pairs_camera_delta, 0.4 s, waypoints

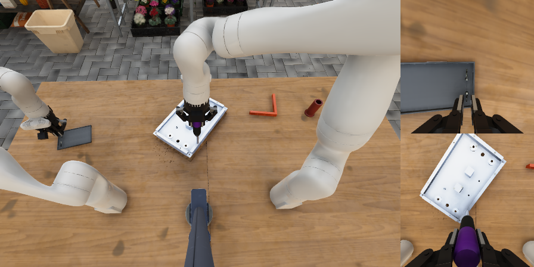R -12 -42 685, -1 47 88, 100 -2 2, 31. L -641 -7 879, -12 51 85, -96 16 -24, 12. Camera 808, 0 -49 -87

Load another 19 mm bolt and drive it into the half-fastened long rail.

R: position x=+0 y=+1 z=+3 rotation rx=-0.4 ry=-0.2 rz=+0.1 grip=-30 | L: position x=-1 y=+1 z=+0
